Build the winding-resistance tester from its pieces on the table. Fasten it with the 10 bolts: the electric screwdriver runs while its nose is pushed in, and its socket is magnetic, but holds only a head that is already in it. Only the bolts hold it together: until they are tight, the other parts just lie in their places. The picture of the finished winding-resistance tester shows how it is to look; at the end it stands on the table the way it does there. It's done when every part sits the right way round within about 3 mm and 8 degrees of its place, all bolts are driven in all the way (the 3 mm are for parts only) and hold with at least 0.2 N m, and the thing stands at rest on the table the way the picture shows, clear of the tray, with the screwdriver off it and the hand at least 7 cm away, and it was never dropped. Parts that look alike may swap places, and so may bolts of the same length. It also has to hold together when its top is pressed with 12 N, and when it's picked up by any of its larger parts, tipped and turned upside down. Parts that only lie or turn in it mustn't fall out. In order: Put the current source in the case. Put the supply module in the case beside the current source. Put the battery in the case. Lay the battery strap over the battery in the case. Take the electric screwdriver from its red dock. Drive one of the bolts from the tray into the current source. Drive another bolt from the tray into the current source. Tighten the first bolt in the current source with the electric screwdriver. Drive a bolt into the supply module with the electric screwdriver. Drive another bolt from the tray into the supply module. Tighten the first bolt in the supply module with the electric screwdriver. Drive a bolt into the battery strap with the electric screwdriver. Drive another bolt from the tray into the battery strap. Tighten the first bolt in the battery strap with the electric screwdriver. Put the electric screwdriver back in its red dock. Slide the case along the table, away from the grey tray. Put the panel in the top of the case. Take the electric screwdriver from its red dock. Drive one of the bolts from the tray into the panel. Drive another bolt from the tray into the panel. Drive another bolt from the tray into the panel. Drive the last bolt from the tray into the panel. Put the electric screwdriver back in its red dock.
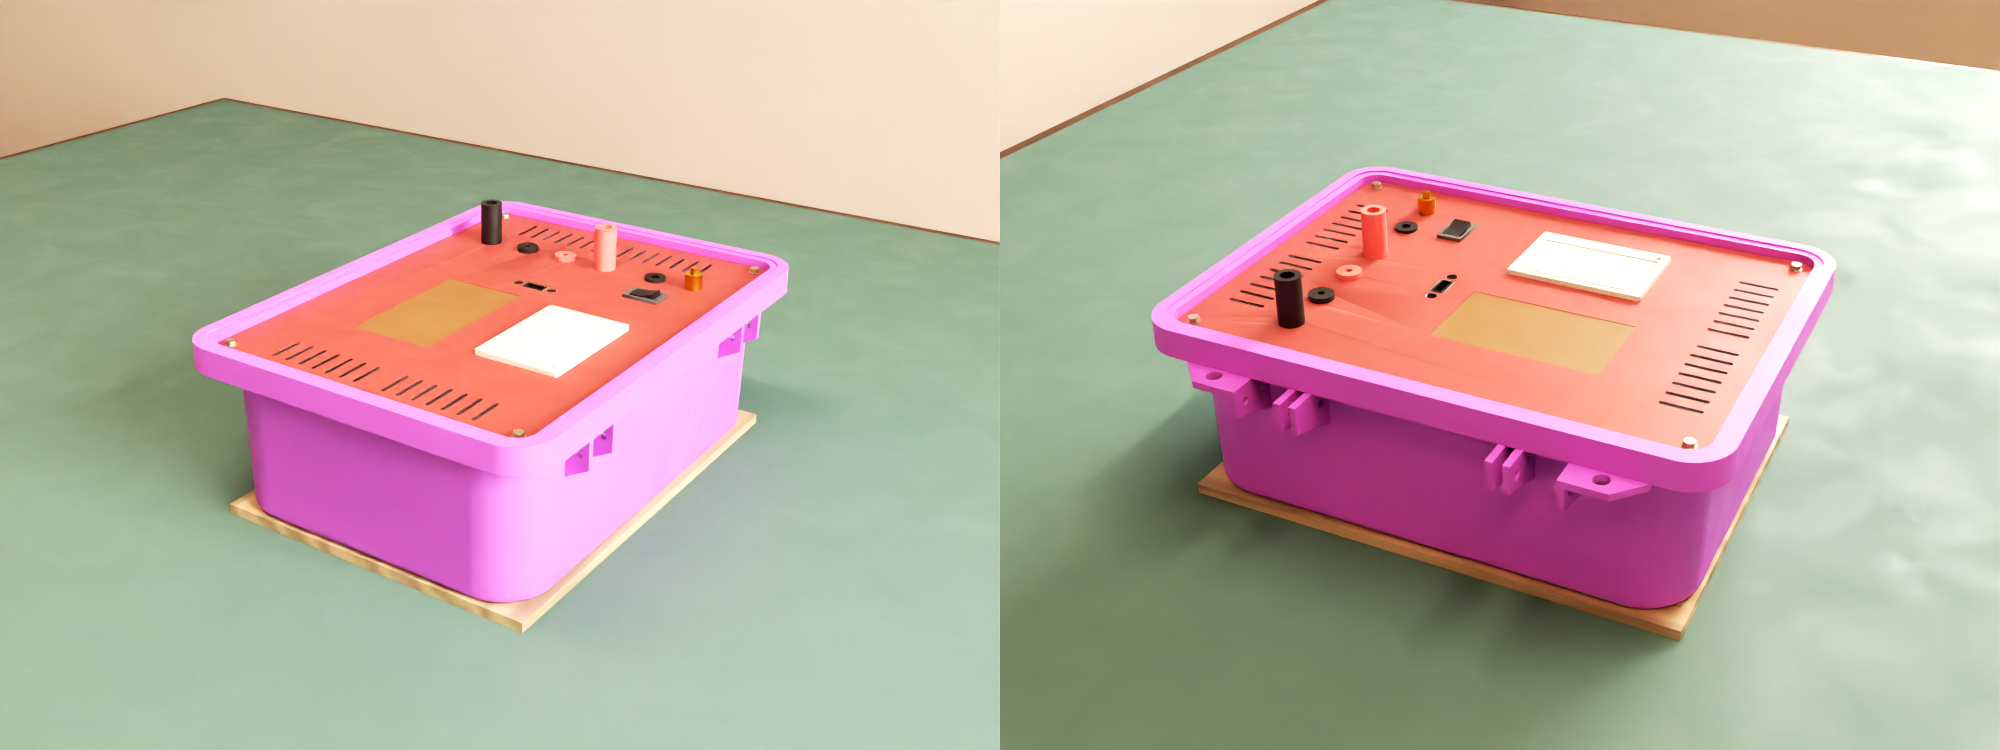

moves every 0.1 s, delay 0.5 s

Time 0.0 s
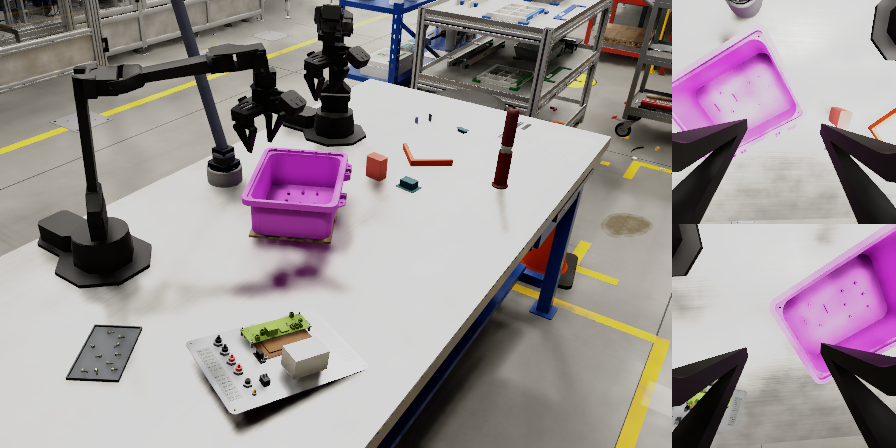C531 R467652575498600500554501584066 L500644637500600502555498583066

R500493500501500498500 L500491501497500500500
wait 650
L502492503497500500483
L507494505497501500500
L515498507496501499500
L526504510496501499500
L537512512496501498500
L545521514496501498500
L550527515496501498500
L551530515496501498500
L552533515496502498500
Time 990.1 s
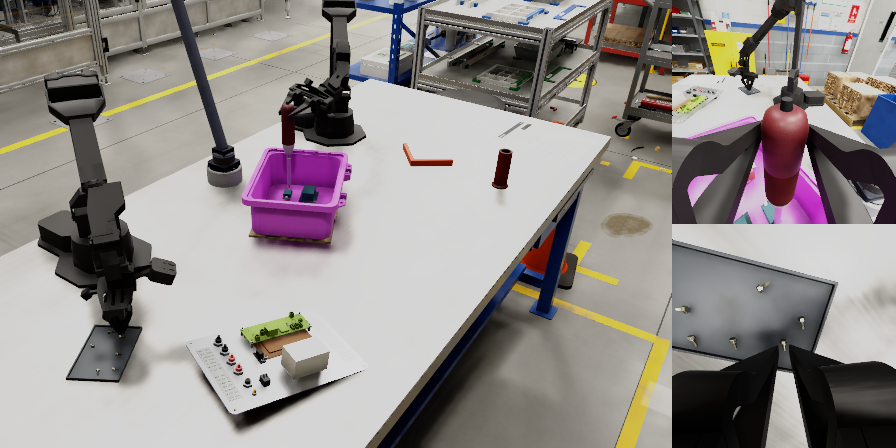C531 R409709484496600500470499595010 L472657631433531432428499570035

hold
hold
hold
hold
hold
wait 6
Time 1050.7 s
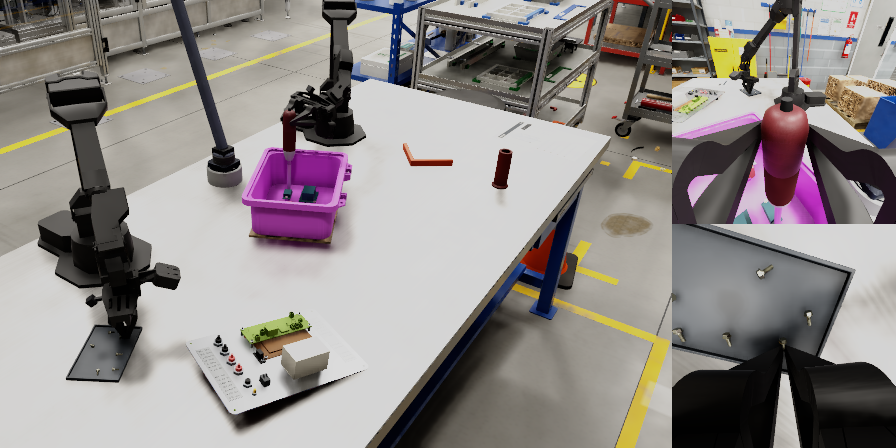C531 R411713484498600500466500594002 L473662632433527431428500570035

hold
hold
hold
hold
hold
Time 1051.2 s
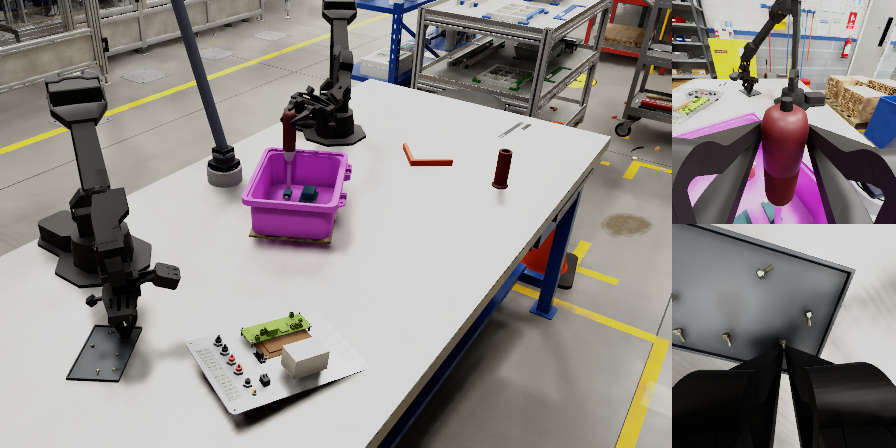C531 R411713484498600500466500594002 L473662633433527431429500570035

hold
hold
hold
hold
hold
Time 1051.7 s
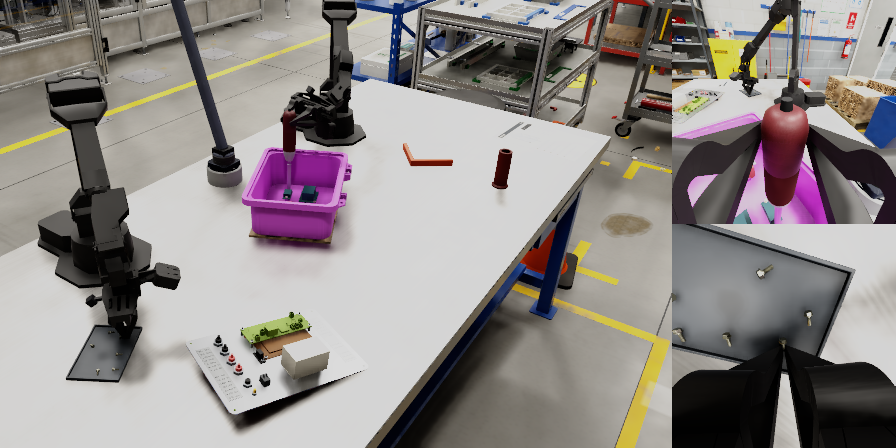C531 R411713484498600500466500594002 L473662633433526431429500570035

hold
hold
hold
hold
hold
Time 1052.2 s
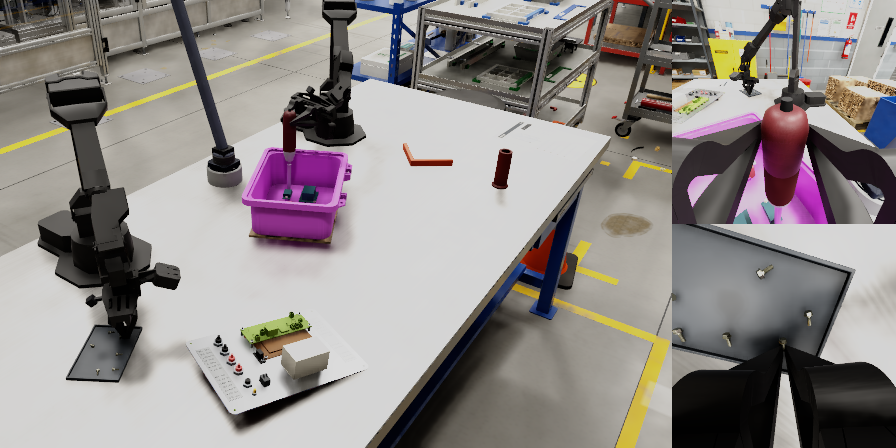C531 R411713484498600500466500594002 L473662633433526431429500570035

hold
hold
hold
hold
hold
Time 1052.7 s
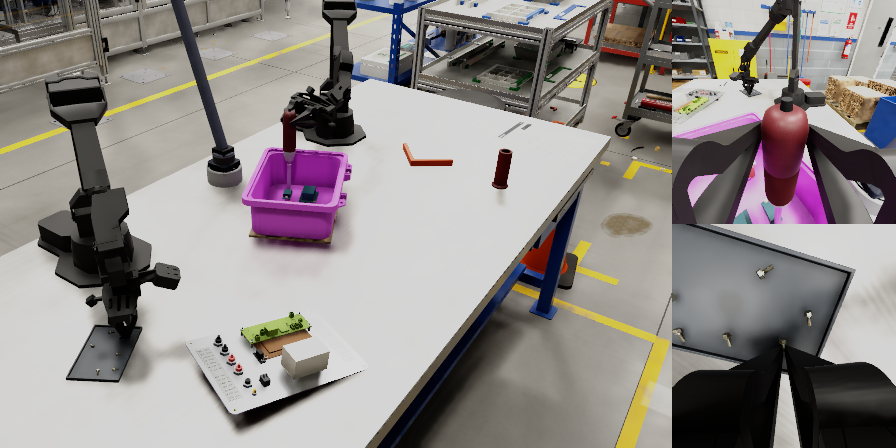C531 R411713484498600500466500594002 L473662633433526431429500570035

hold
hold
hold
hold
hold
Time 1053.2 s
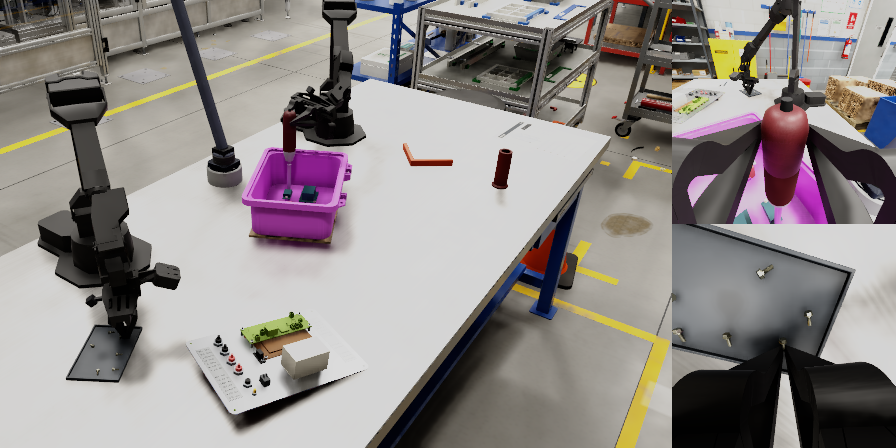C531 R411713484498600500466500594002 L473662633433526431429500570035

hold
hold
hold
hold
hold
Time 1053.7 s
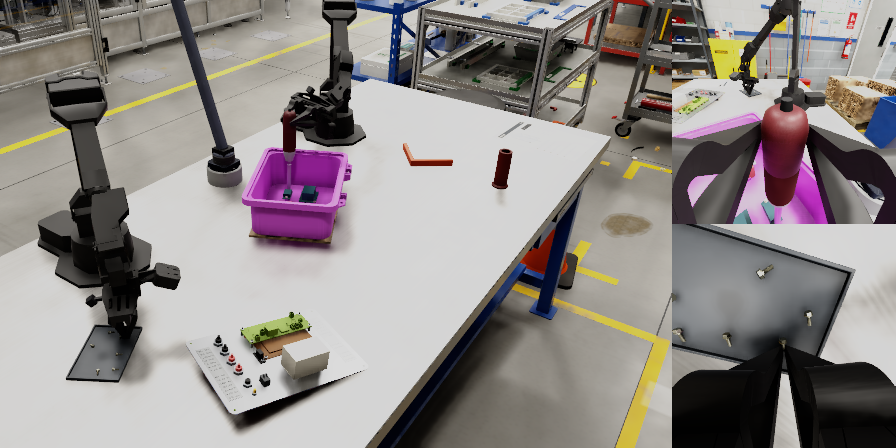C531 R411713484498600500466500594002 L473662633433526431429500570035

hold
hold
hold
hold
hold
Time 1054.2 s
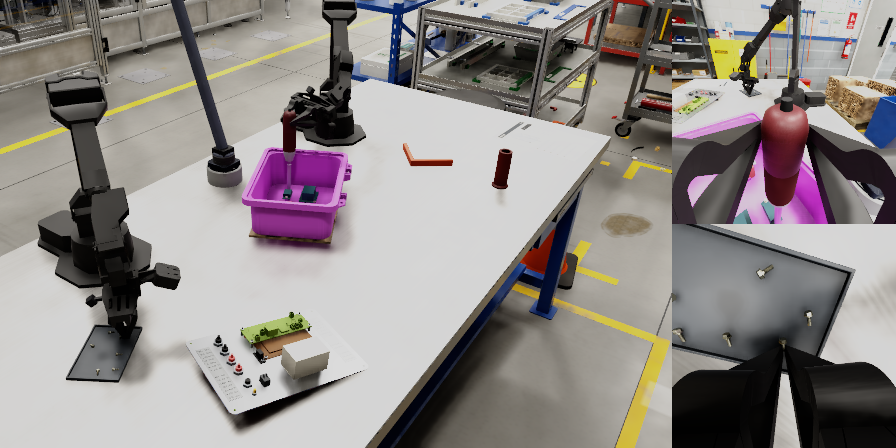C531 R411713484498600500466500594002 L473662633433526431429500570035

hold
hold
hold
hold
hold
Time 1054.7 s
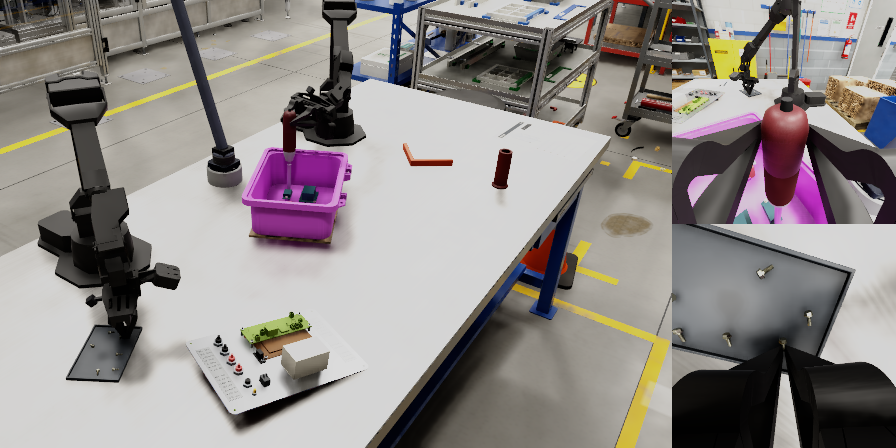C531 R411713484498600500466500594002 L473662633433526431429500570035

hold
hold
hold
hold
hold
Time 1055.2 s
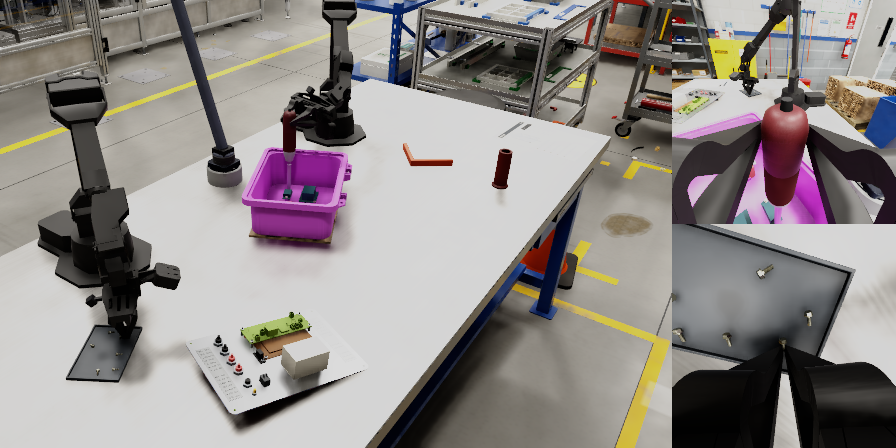C531 R411713484498600500466500594002 L473662633433526431429500570035

hold
hold
hold
hold
hold
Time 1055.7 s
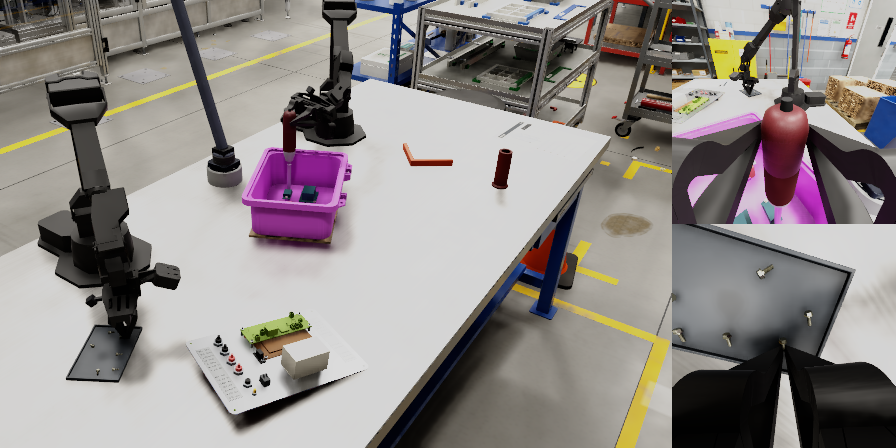C531 R411713484498600500466500594002 L473662633433526431429500570035

hold
hold
hold
hold
hold
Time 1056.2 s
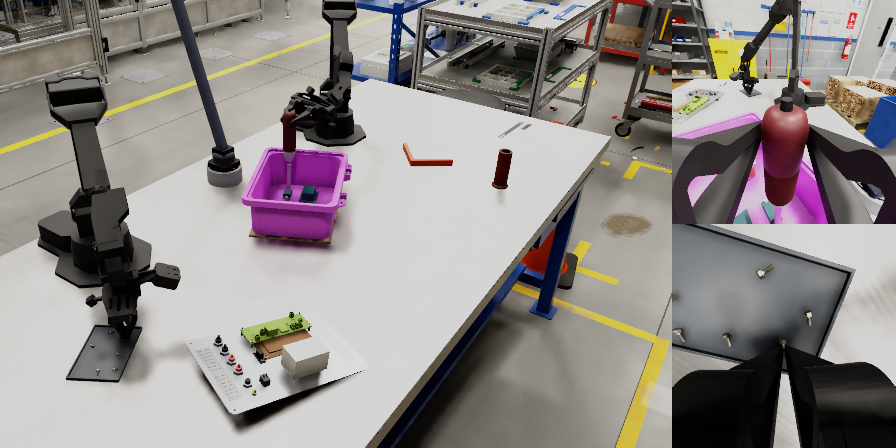C531 R411713484498600500466500594002 L473662633433526431429500570035

hold
hold
hold
hold
hold
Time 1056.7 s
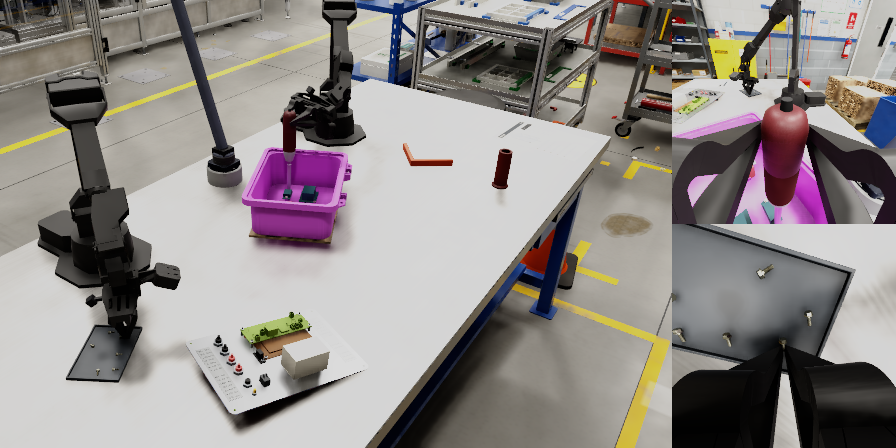C531 R411713484498600500466500594002 L473662633433526431429500570035

hold
hold
hold
hold
hold
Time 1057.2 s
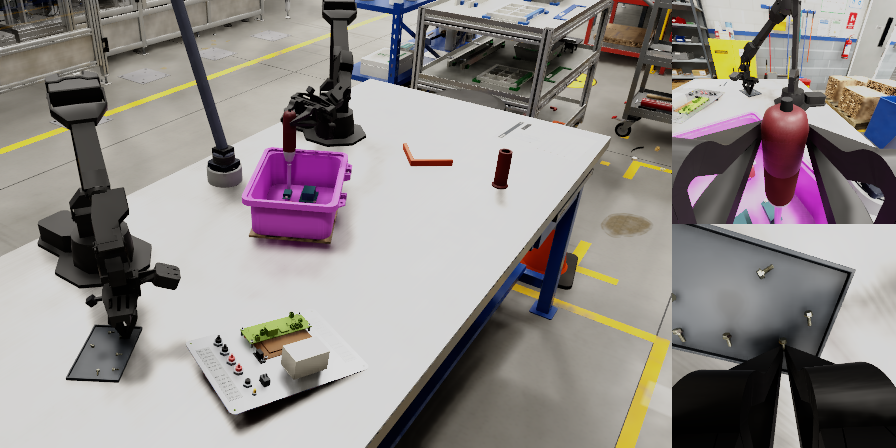C531 R411713484498600500466500594002 L473662633433526431429500570035

hold
hold
hold
hold
hold
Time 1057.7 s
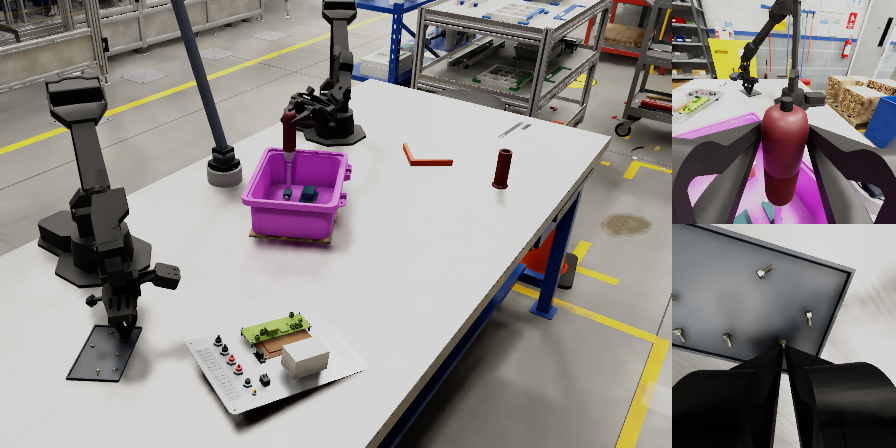C531 R411713484498600500466500594002 L473662633433526431429500570035

hold
hold
hold
hold
hold
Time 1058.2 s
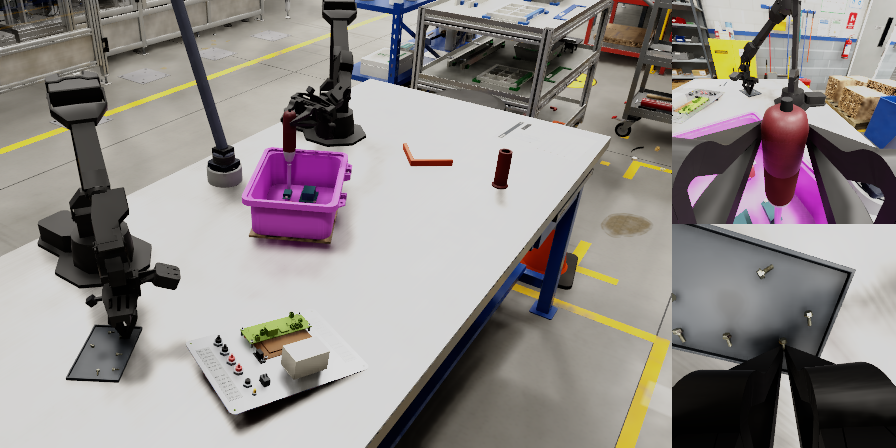C531 R411713484498600500466500594002 L473662633433526431429500570035

hold
hold
hold
hold
hold
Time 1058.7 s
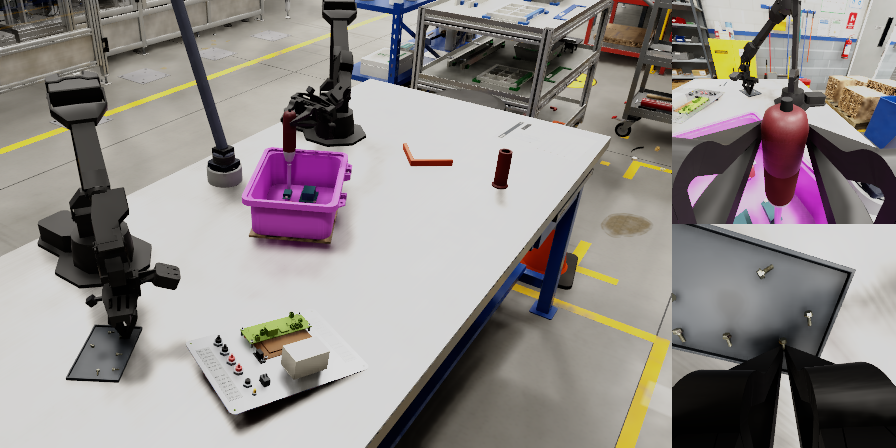C531 R411713484498600500466500594002 L473662633433526431429500570035

hold
hold
hold
hold
hold
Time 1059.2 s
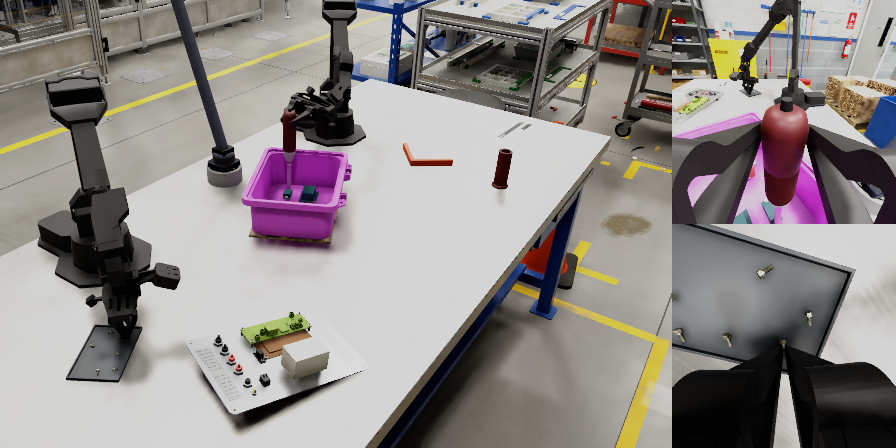C531 R411713484498600500466500594002 L473662633433526431429500570035

R501496496498500500500 L501498500499500500500
R503489495497500499500 L500483499496500501500
R505483495 L499473498494500501500
R505479496 L499470497
R506479495 L499469497494500501500
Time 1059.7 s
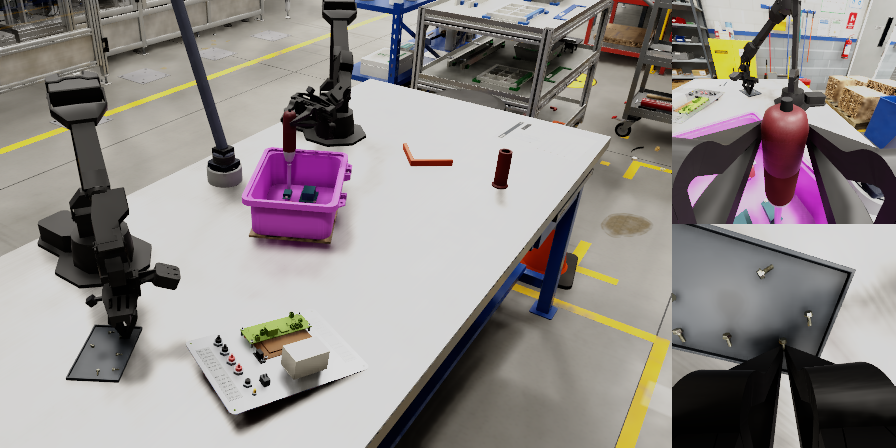C531 R411713484498600500466500594002 L473662633433526431429500570035

R506483495 L500464497
L499459496
L498454493
L497455487495499500500
L495460478497499500500
